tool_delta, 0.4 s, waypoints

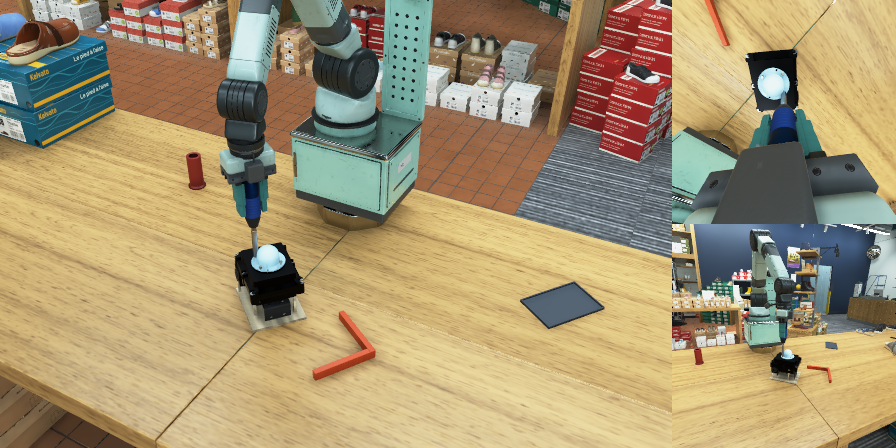R -168 726 1118, 0 100 -1, -90 0 -44, 33. Camera 973, 0 57 82, 100 0 0

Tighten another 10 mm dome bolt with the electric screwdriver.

R500500504500500500467
